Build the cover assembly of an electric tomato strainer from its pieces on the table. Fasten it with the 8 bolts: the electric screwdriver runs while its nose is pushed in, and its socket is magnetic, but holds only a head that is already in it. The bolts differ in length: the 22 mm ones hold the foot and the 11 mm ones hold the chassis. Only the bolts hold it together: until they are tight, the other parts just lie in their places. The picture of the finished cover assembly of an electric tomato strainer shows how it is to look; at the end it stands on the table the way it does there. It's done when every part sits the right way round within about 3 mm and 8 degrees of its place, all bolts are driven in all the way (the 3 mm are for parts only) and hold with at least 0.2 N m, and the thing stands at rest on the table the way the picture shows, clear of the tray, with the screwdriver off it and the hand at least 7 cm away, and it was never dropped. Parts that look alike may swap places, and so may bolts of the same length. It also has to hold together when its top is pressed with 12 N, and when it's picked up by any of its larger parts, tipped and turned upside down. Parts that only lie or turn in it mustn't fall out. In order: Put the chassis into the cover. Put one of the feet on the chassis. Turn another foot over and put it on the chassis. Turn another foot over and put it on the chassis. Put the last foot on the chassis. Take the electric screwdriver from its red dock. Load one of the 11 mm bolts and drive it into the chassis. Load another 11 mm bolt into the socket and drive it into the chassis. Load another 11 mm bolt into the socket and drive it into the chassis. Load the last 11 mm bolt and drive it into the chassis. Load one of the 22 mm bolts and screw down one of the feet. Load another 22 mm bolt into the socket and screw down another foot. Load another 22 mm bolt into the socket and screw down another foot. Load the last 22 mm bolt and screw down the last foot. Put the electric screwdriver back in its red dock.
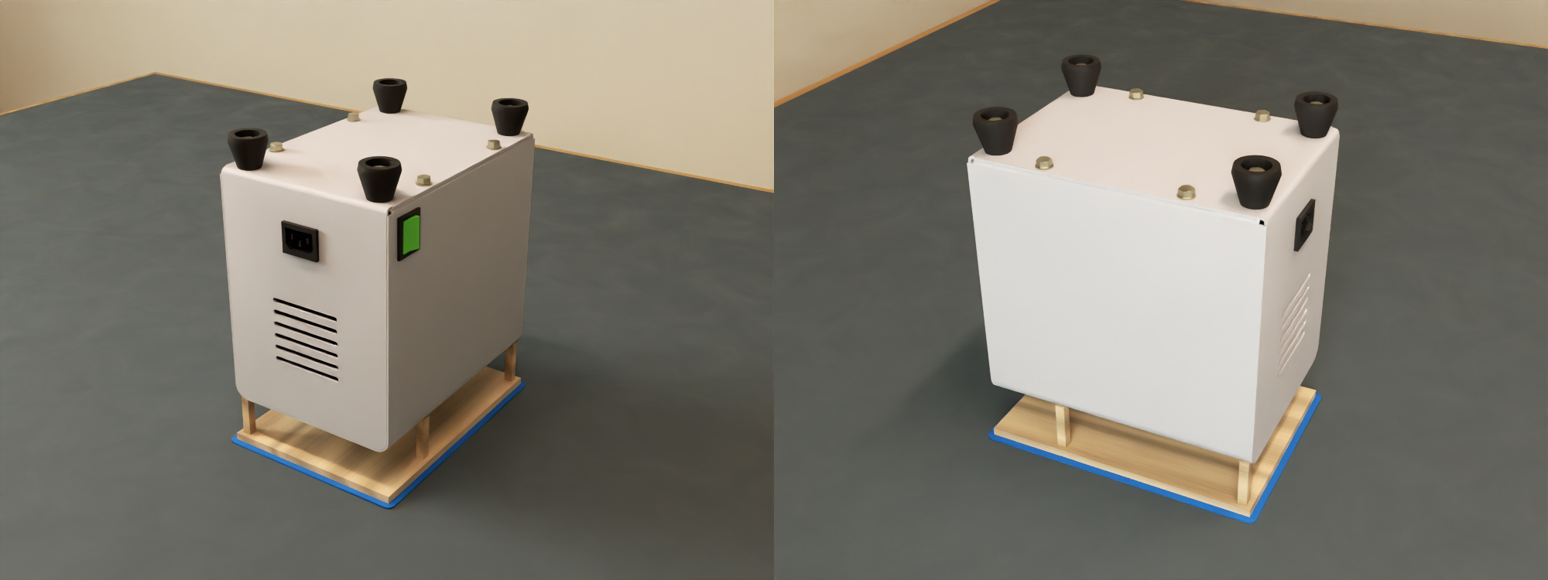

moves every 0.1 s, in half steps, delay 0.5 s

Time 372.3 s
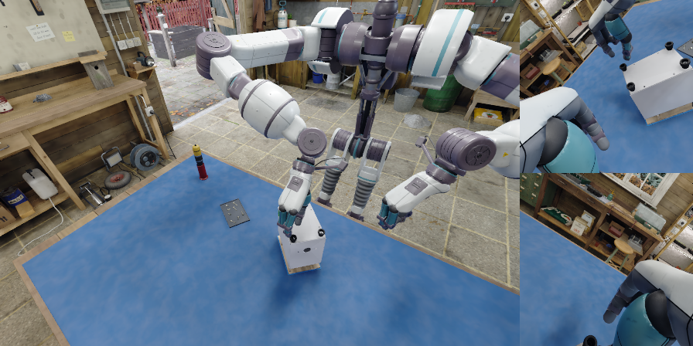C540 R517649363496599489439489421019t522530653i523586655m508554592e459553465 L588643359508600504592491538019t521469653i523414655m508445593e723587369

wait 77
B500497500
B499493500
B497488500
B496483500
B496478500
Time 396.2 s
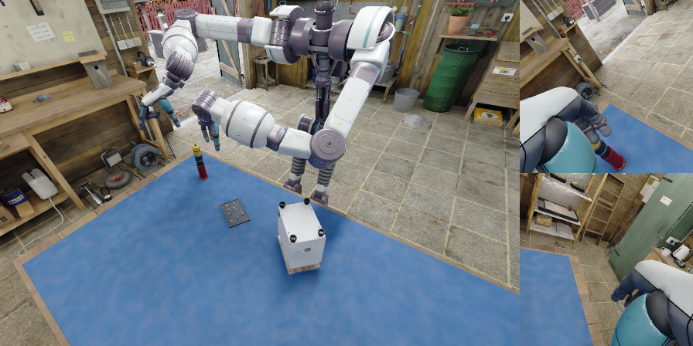C540 R386616478491599494403490478085t521486652i521630653m508554592e410546602 L437646485502600499541499409075t521490653i533394655m509394654e544618422

R466486529500508500500 L468532523501512503500e464458520
R481488515500504500500 L490530505e489482503
R492492504501502503500
hold
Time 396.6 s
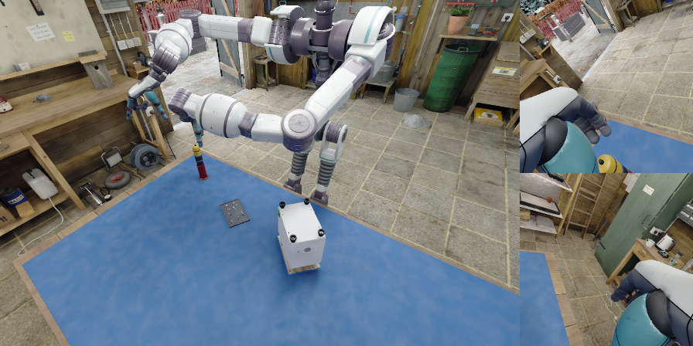C540 R371611489490599495401490489085t521486652i521630653m508554592e413547610 L418647497501600499518499402075t521490653i533394655m509394654e522602433

hold
hold
hold
hold
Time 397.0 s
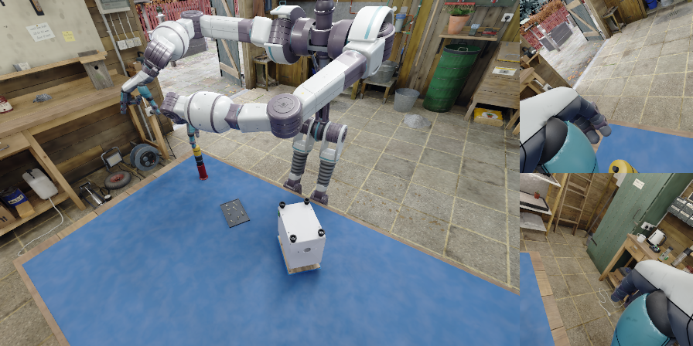C540 R366609494490599495401490493085t521486652i521630653m508554592e414548613 L414653501500600499513499401075t521490653i533394655m509394654e517596436

hold
hold
hold
hold
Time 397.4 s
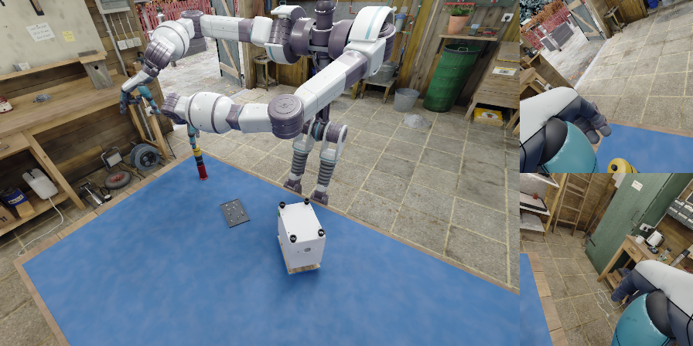C540 R366609494489599496401489493085t521486652i521630653m508554592e414548612 L414652501500600500513500401075t521490653i533394655m509394654e517596436

R500500500
hold
hold
hold
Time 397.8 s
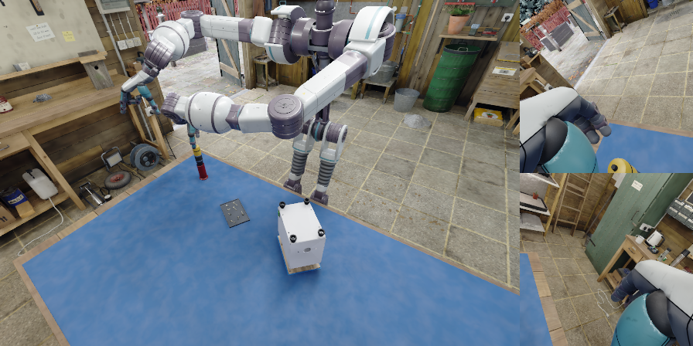C540 R366609493489599496401489493085t521486652i521630653m508554592e414548613 L414652500500600500513500401075t521490653i533394655m509394654e517596436

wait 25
L500502500
L501518498e501496498
L503540497e501494496
L503558497
L502570501e503526511
L502574501
L500568500
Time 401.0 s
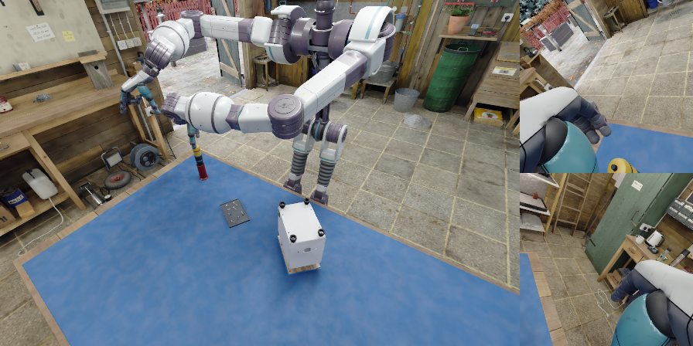C540 R366609493489599496401489493085t521486652i521630653m508554592e414548612 L414654501500600500513500401075t521490653i533394655m509394654e517596436

L500560500
L498548499
L499536497
L500528500
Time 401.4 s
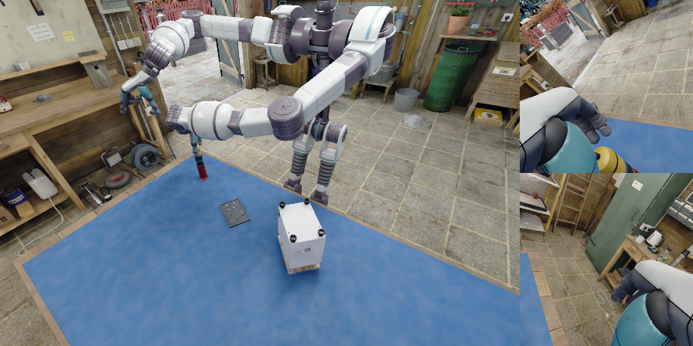C540 R366609493489599496401489493085t521486652i521630653m508554592e414548612 L414668500500600500513500401075t521490653i533394655m509394654e518600438

L500516500
L500506500
hold
Lt500497500i500503500m500503500
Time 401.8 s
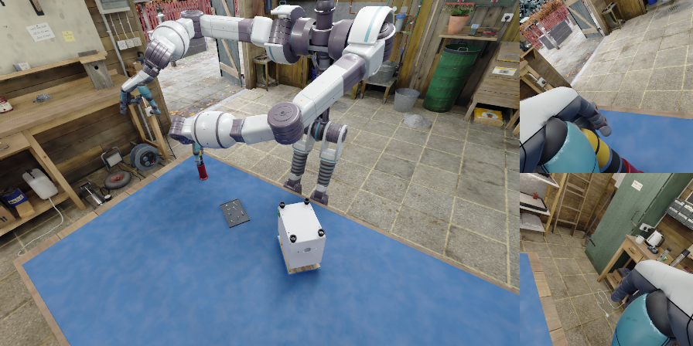C540 R366609493489599496401489493085t521486652i521630653m508554592e414548612 L414678500500600500513500401075t521490653i533394655m509394654e518605441

Lt500494500i500506500m500506500
Lt500491500i500509500m500509500
Lt500489500i500511500m500511500
Lt500490500i500511500m500511500
Lt500490500i500511500m500511500
Lt500491500i500511500m500511500
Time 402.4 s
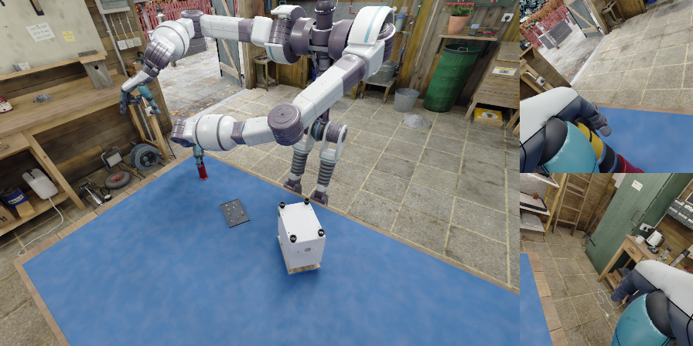C540 R366609493489599496401489493085t521486652i521630653m508554592e414548612 L414681500500600500513500401073t522489653i533396655m509396654e518607442

Lt500491500i500511500m500511500
Lt500490500i500505500m500505500
Lt500495500i500505500m500499500
Lt500491498i500505499m500505498
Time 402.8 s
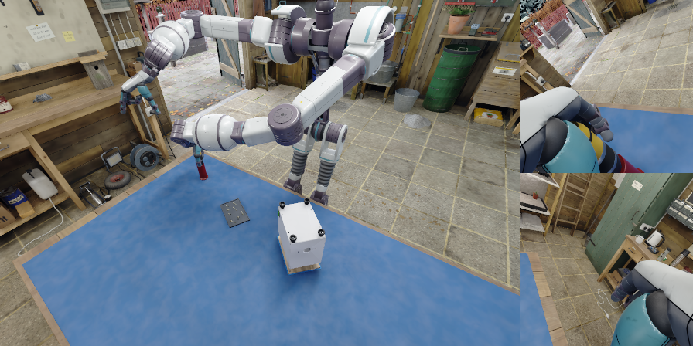C540 R366609493489599496401489493085t521486652i521630653m508554592e414548612 L414681500500600500513500401048t522477653i533409655m509409654e518607442

Lt502478493i499512496m500513495
Lt503465487i498518494m499520492
Li497517494
Lt503464487i497518494m499520492
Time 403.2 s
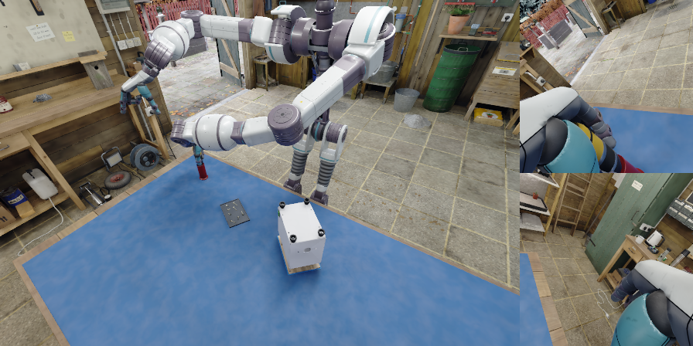C540 R366609493489599496401489493085t521486652i521630653m508554592e414548612 L414681500500600500513500401031t522469654i533419655m509417655e518607442

hold
hold
Lt504465487
Lt504466488m499519493
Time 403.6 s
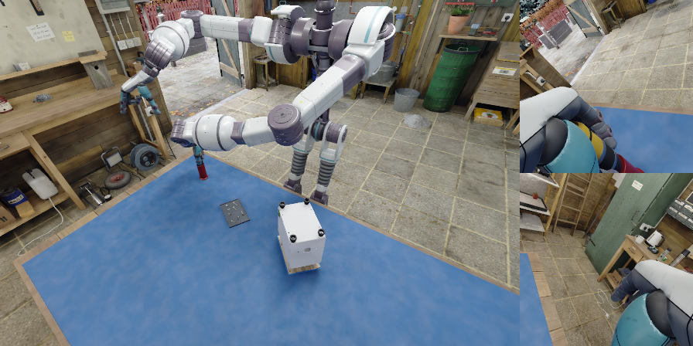C540 R366609493489599496401489493085t521486652i521630653m508554592e414548612 L414681500500600500513500401027t522467653i534421654m509418654e518607442

Li497517495
Lt503467489
Lt503468489i497516495m499518493
Lt503470490i497515495m499517493
Lt503471491m499516494
Lt503472491i498514495
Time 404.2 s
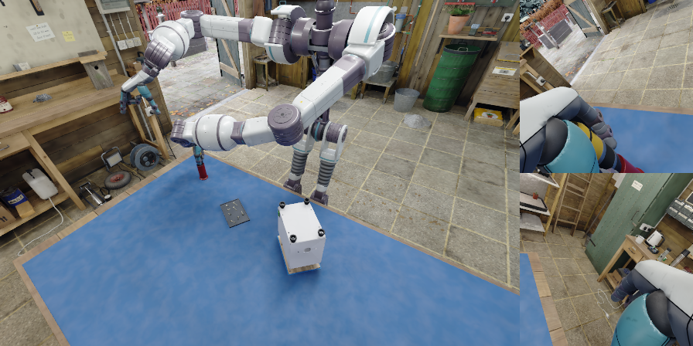C540 R366609493489599496401489493085t521486652i521630653m508554592e414548612 L414681500500600500513500401027t522467653i534421654m509418654e518607442

Lt503473491
L500488500
L500464500t503472491
L501438498t503469490i498515495m500517493
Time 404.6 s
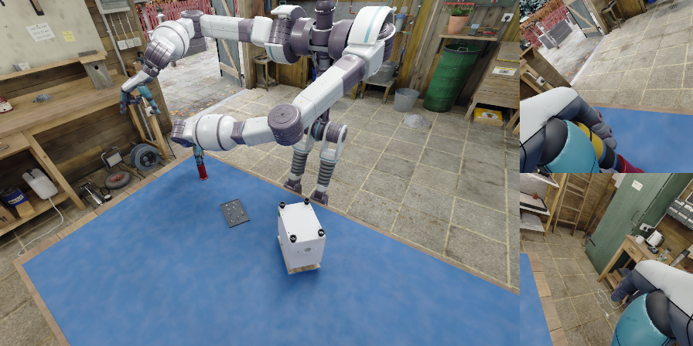C540 R366609493489599496401489493085t521486652i521630653m508554592e414548612 L414681500500600500513500401027t522467653i534421655m509418655e518607442

L503424497t503468489
L504424499i497515495
L503426499
L500432500
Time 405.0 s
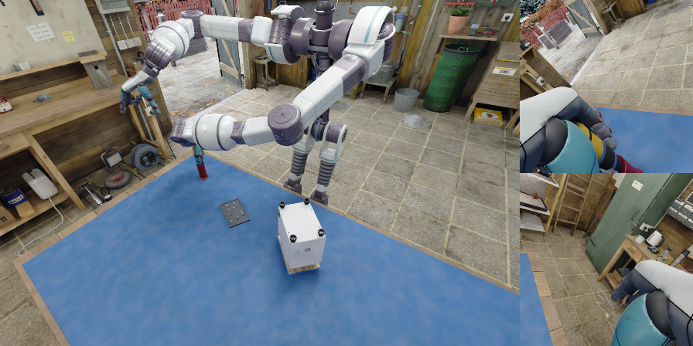C540 R366609493490599496401489493085t521486652i521630653m508554592e414548612 L414680500500600500513500401027t522467653i534421654m508419655e518607442

L498442499e493468489
L497458501
L498478499
hold
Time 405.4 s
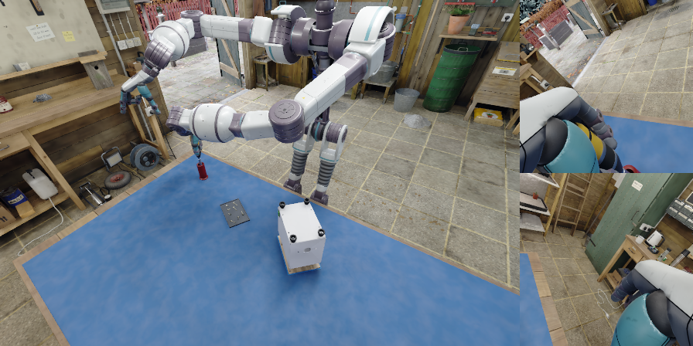C540 R366609493489599496401489493085t521486652i521630653m508554592e414548612 L415662500500600500513500401027t522467653i534421654m509419655e519600436

hold
hold
hold
hold
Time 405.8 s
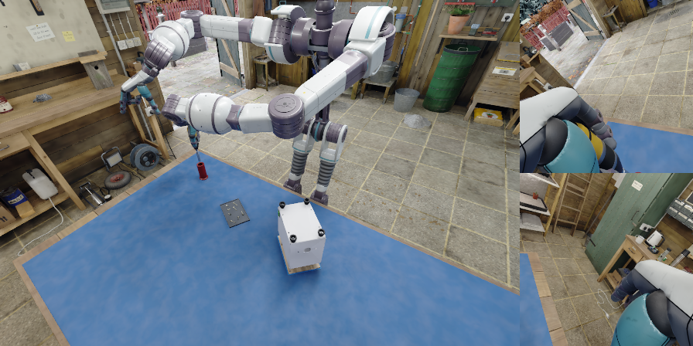C540 R366609493489599496401489493085t521486652i521630653m508554592e414548612 L414653500500600500513500401027t522467653i534421654m509419655e518595435

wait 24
Lt502468489
hold
hold
hold
hold
hold
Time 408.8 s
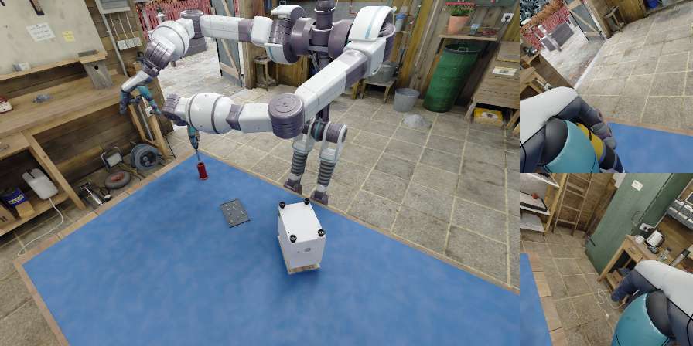C540 R366609493489599496401489493085t521486652i521630653m508554592e414548612 L414653499500600500513500401027t522467653i534421654m509419655e518595435

hold
hold
hold
hold
Lt503469490
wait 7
Li498514496
hold
Lt503470490
hold
hold
Lt503471491
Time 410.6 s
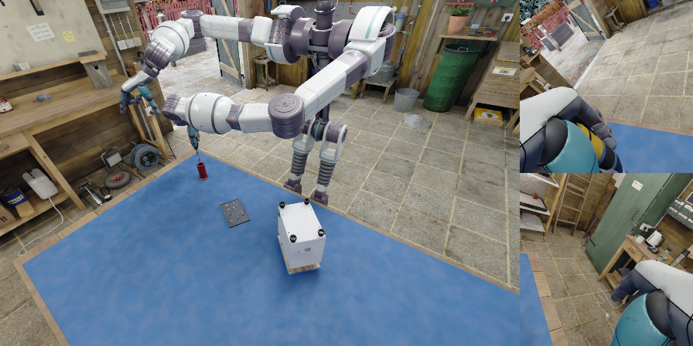C540 R366609493489599496401489493085t521486652i521630653m508554592e414548612 L414653499500600500513500401027t522467653i534421654m509419655e518595435

Lm499516493
hold
Lt503472491
hold
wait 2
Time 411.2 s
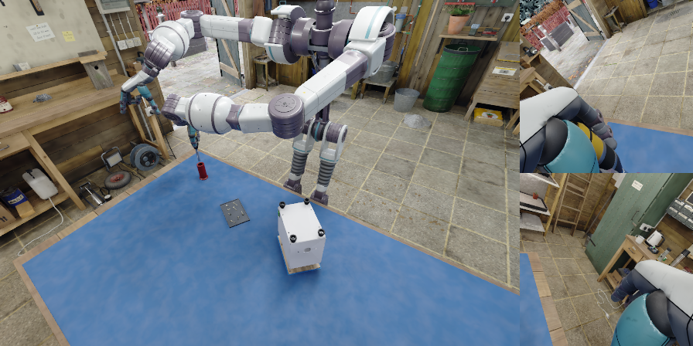C540 R366609493489599496401489493085t521486652i521630653m508554592e414548612 L414653499500600500513500401027t522467653i534421655m509419655e518595435

Lt502471491
hold
hold
hold
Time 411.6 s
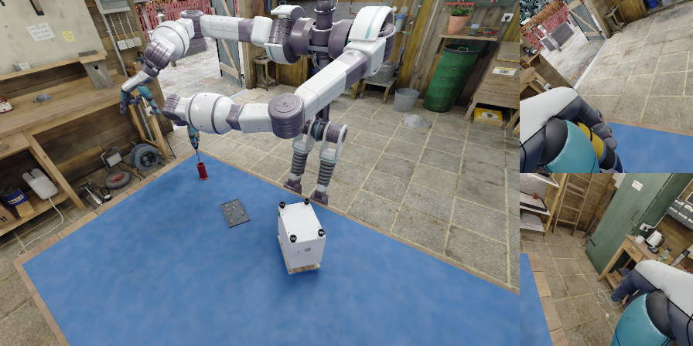C540 R366609493489599496401489493085t521486652i521630653m508554592e414548612 L414653499500600500513500401027t522467653i534421655m509419655e518595435

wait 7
Lt502472491
hold
L508498496
L521498488t502471491
L532498477
L542494465e537500457
L551492457
L557492451
L559492451e555500446
L555484452501498498500
R508506496t500503501i500490502 L550478453501496498500t502472491
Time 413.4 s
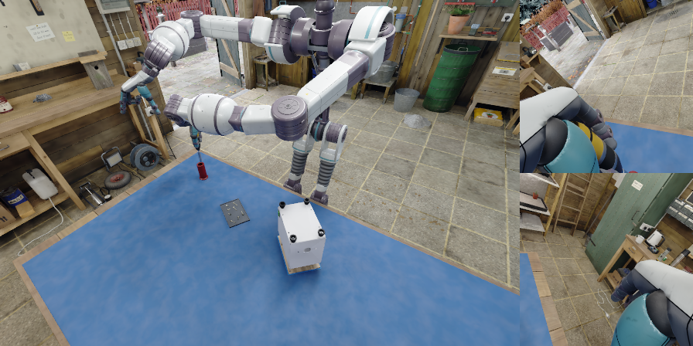C540 R366609494490599496401489493085t521486652i521630653m508554592e414548612 L419653496500600500513500401027t522467653i534421655m509419655e524596428

R523520486500502500500t500506501i500487502 L549476450501494498500
R541536475501504498500t500509501i500485501 L548476446501494498500e556488455
R558548464501504498500t500511500i500488500 L547474443500494500500
R567556460501504498500t500511500i500489500 L545470443500492500500t502471491
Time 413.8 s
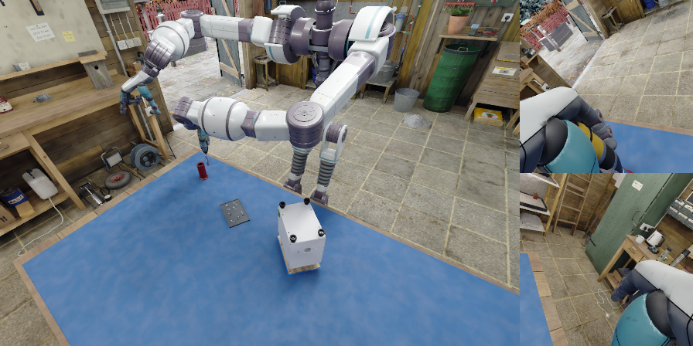C540 R366609493490599496401489493085t521486652i521630653m508554592e414548612 L431652486499600499514500401027t522467653i534421655m509419655e535596416

R569556461501506498500t500511500i500490497e483492440 L540464446501492498500e553480464
R570556463501506498500t500511500i501489491 L540460447501492498500
R573558462501506498500t500510499i502490486 L540458446501492498500
R573566460503504499500t500510494i502491484 L542462446501490498500e556480467
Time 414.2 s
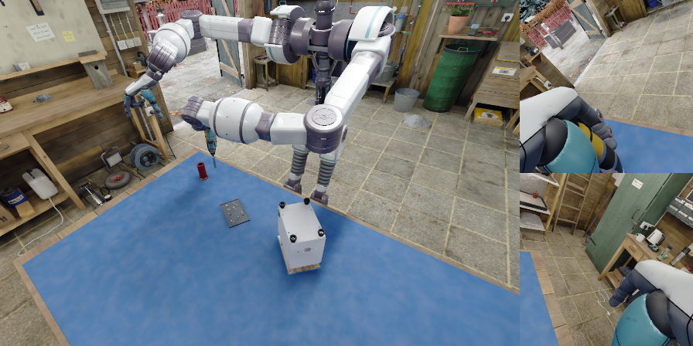C540 R372614490490599496401490495070t522494653i521614655m508554592e412548607 L442647475500600499518499402027t522467653i534421655m509419655e548594407

R568566456503504499500t501511486i502491489 L540462446500490500500t502472491
R568568458501506498500t503511482i502491495e488508412 L541460444500492500500
R571570459501506498500t502509486i502490499 L542460446501492498500
R573566460501504498500t501508493i502489500 L541460448501492498500e553474477
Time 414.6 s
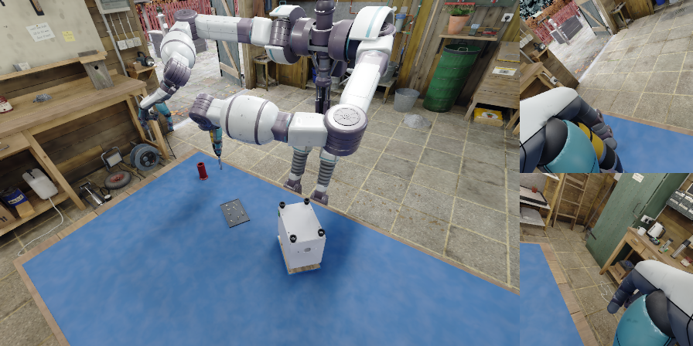C540 R385625482491599496400491498052t522506653i522601651m508554592e409547597 L449641464499600499523500403027t522467653i534421655m509419655e556591401

R572560458501504498500t500509498i501489500 L539460449500492500500t502471491
R572558458501504498500t500509499i501490500 L537460449500492500500
R571564459501506498500i500495500 L541462448501492498500
R570564457501506498500t500506500i500496500 L542460446501490498500e555476484
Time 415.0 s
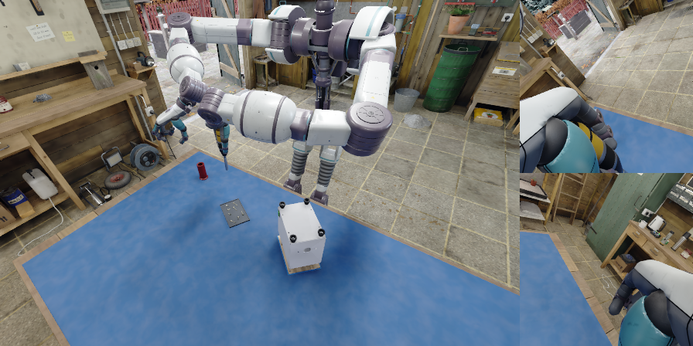C540 R400639473491600497400491502031t523520641i525589635m508554592e406548579 L458633453500600500530500405027t522467653i534421655m509419655e568587394

R569562454501504498500t500507500 L541458444500490500500t502472491
R569562453501504498500t500509500e522538404 L542460446500492500500
R571562455501506498500t500499499i500498499 L543464451500492500500
R571560455501506498500t500501498i501496498m501500498 L541464448500492500500
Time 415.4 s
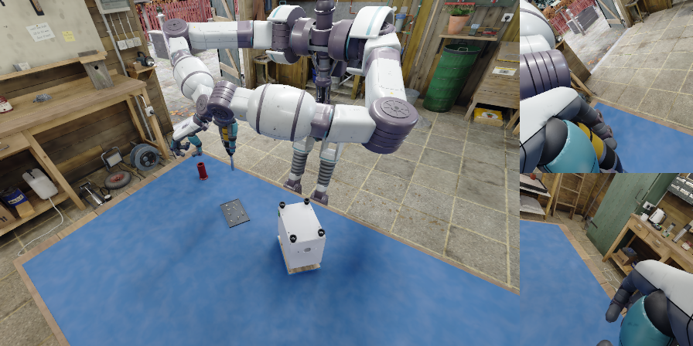C540 R418655463492600498400493506012t524532634i527575636m508554592e406556554 L468624440500600500536500407027t522467653i534421655m509419655e583582389

R569560454501504498500t500502497i501494497m501500496 L541462444500490500500e550476493
R568562456501504498500t500505498i501494497 L541464444501490498500
R568560458501504498500m500500496 L540464446501492498500
R569560461501504498500t500503500i500499500m500500496 L537464449500492500500
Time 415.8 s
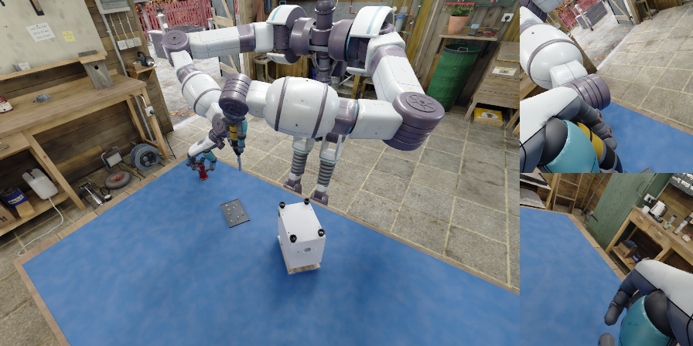C540 R433669453494600499401494510002t524541634i527572636m508554592e410565534 L477616428500600500543500409027t522467653i534421655m509419655e595578386

R567560460498506499500t500501502i499507503m500500503 L533464454498492499500e537478497
R563560461498506499500i499507503m500500503 L528470463498494499500
R558562464t500500502 L520480475
R544558468501502498500m499501504 L511488487500498500500
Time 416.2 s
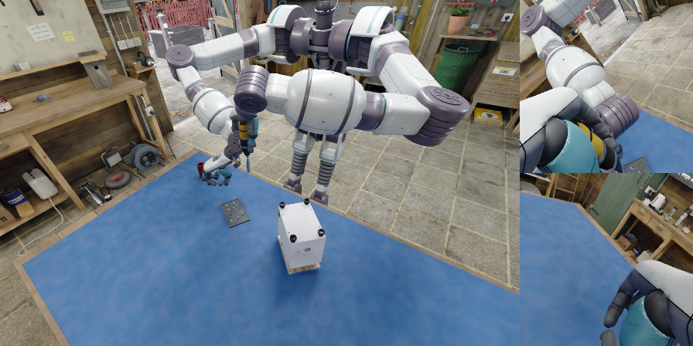C540 R448682443495600500401495514000t524542631i528566632m509554589e418576517 L486608416500600500549500413027t522467653i534421655m509419655e605574385

R522550476 L504492495
R504536487
R499518496
L499498502
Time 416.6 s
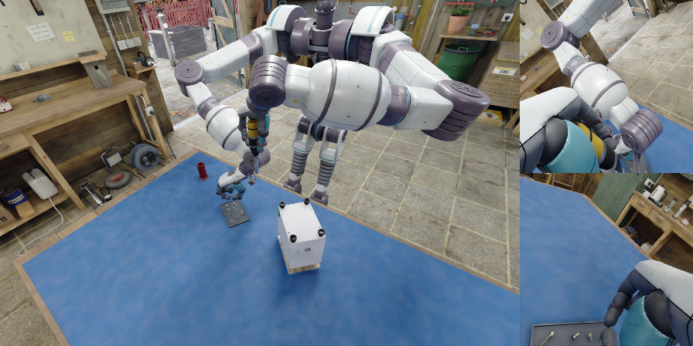C540 R460693436496600500402496518000t524544632i527571635m509554589e426585506 L492602408500600500553500415027t522467653i534421655m509419655e611571384

hold
hold
hold
hold
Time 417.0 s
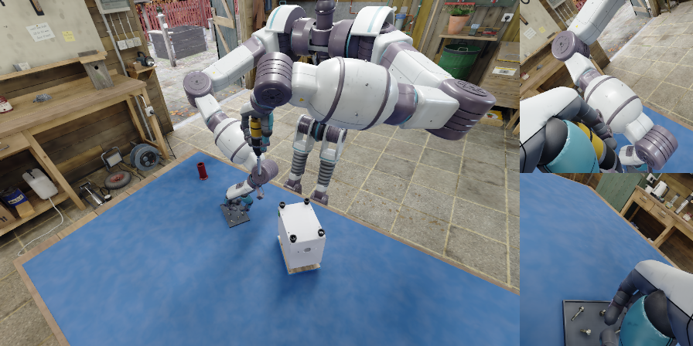C540 R466705430496600501402496519000t524544633i527572635m508555593e433594499 L494601406500600500553500416027t522467653i534421655m509419655e612571384

hold
hold
hold
Li497514495
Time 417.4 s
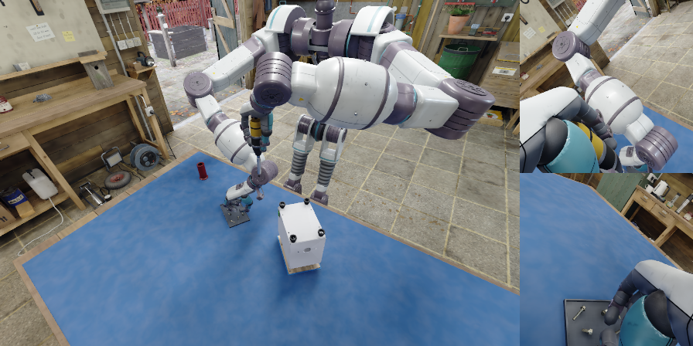C540 R466705430496600501402496519000t524544633i527572635m508555593e433593500 L494601406500600500553500415027t522467653i534421655m509419655e612571384

hold
hold
Lt502470490m500516493
Lt502469490i498515495m500517493
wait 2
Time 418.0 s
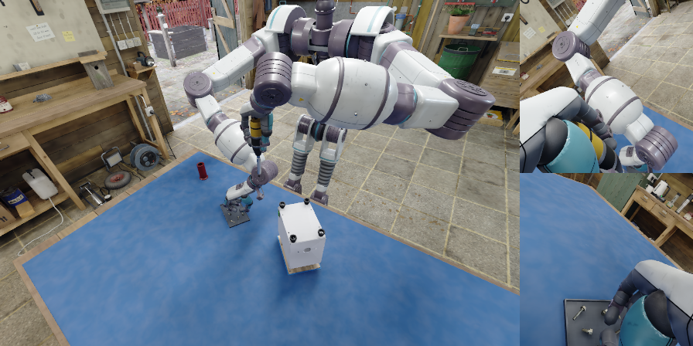C540 R466705430497600500402496518000t524544633i527572635m508555593e433593500 L494601406500600500553500415027t522467653i534421655m509419655e612571384

hold
Lt503470490
Li497514495
Lm499516493
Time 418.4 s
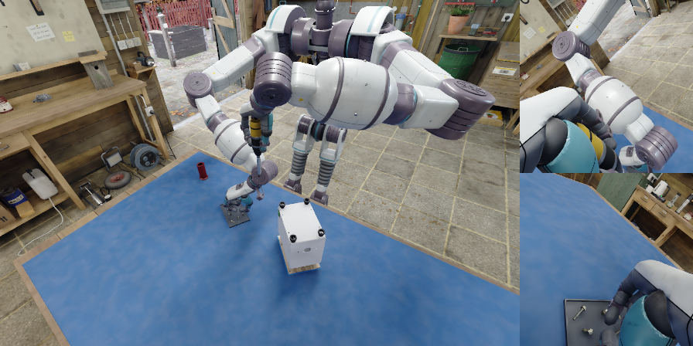C540 R466705430497600500402496518000t524544633i527572635m508555593e433593500 L494601406500600500553500415027t522468653i534422655m509419654e612571384

hold
Lm499517493
Lt503469490i498515495
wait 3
Lt503470490i497514495
hold
hold
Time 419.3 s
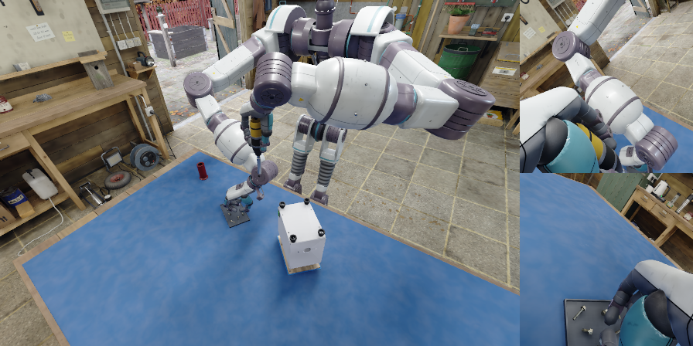C540 R466705430497600500402496519000t524544633i527572635m508555593e433593500 L494601406500600500553500415027t522468653i534422654m509419654e612571384

hold
Lt503469490
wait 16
Lt504469490
hold
hold
hold
Lt503469490
hold
hold
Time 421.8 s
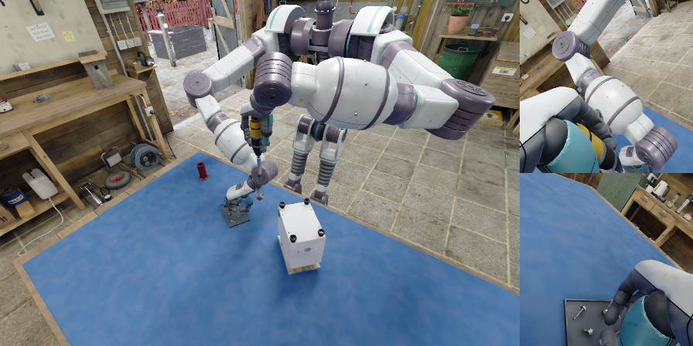C540 R466705430497600500402496519000t524544633i527572635m508555593e433593500 L494601406500600500553500415027t522468653i534422654m509419654e612571384

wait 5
R501502498
R499510489499502497500
R498518480498502493500
R497522476499502491500
R496518478498502493500
R498516487497500495500
R500514494
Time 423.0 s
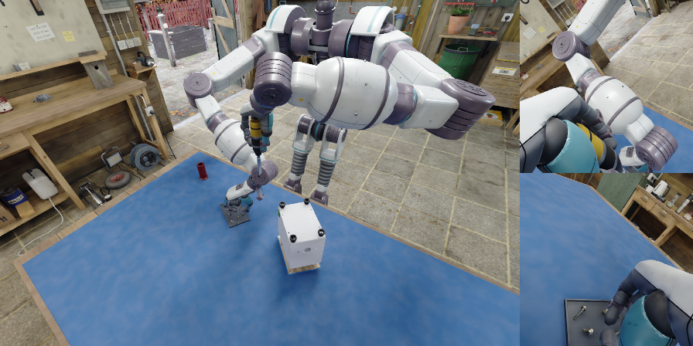C540 R466706429497600500402497519000t524544633i527572635m508555593e433594499 L494601406500600500553500415027t523468653i534422654m509419654e612571384

R501514496 Lt502469490
R501512498
hold
R500504500
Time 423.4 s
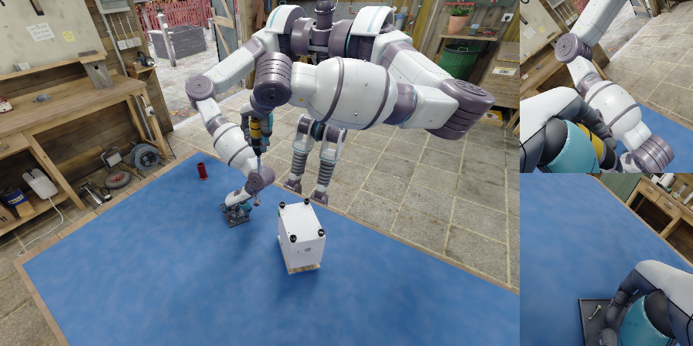C540 R465710425502600499402502520000t524544633i527572635m508555593e435596499 L493601406500600500553500415027t523468653i534422654m509419654e612571384

Ri499501501
Rt500504500i500498501
Rt500505500i500497501
R500504500
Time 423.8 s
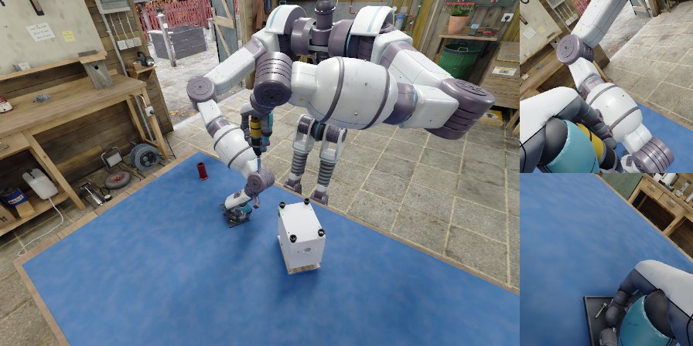C540 R466712424503600499402503520000t524544633i527572634m508555593e435598499 L494601406500600500553500415027t522468653i534422654m509419654e612571384

Rt500504500i500496501 Lt503469490
Rt499504500i500496501
hold
Rt500500499i500501500m500500499
Rt501501498i500498499m501500497
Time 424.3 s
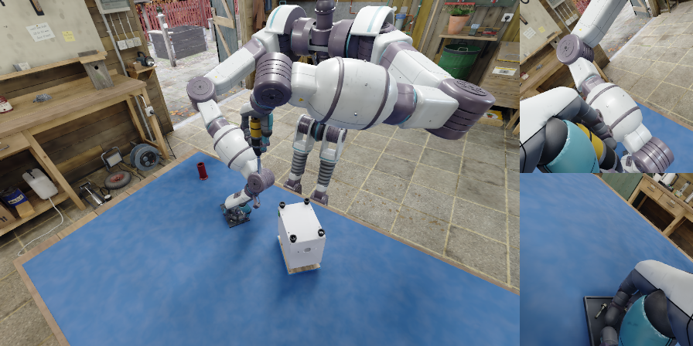C540 R465712424502600499402503520000t524548633i527570634m508555593e435598499 L494601406500600500553500415027t522468653i534422654m509419654e612571384

R502502501m501499496
R500492500t501502499m500500496
R501484498m500500496
R501476498t500503499i500497499m500500496
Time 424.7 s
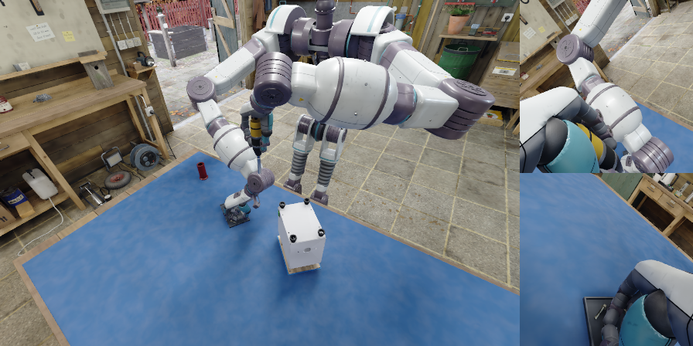C540 R465712424502600499402503520000t524550634i527568635m508555593e435597499 L494601406500600500553500415027t522468653i534422654m509419654e612571384

R502474501t501504498i501497498m500500496
R502474501i501496498m500500496
R503482499t501505498m500500496
Rm500500496
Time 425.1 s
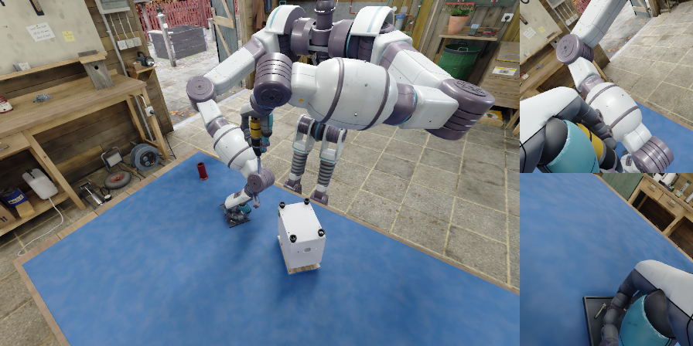C540 R465710424502600499402503520000t524550633i528568635m509555588e435597499 L494601406500600500553500416027t522468653i534422654m509419654e612571384

R500500500m500500496
Rm500501497
hold
Ri501495497
